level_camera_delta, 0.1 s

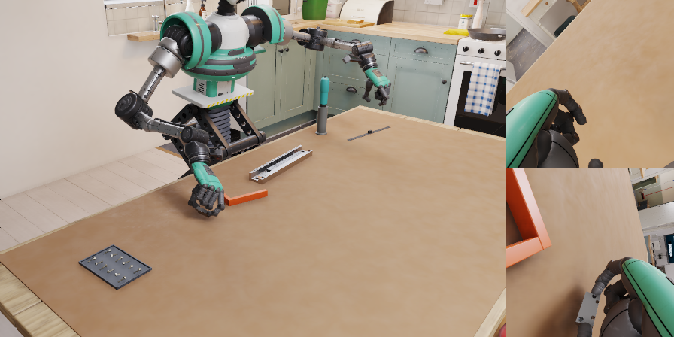R -133 644 1136, -32 87 -38, 76 0 -65, 22, tips 17 21 106, 17 71 108, 6 45 63, -10 43 56, -22 42 51. L 473 516 1770, 0 100 0, -56 0 83, 29, tips 16 -17 107, 16 -77 108, 7 -44 74, -10 -40 66, -21 -39 60. Base. Camera 658, 0 41 91, 100 -1 0

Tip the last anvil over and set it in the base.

R499500499487500512485t500509498i501491496m500500500r500500500l501500501 L500500500500500500501t500500500i500501500m500500500r500500500l500500500 B500500500
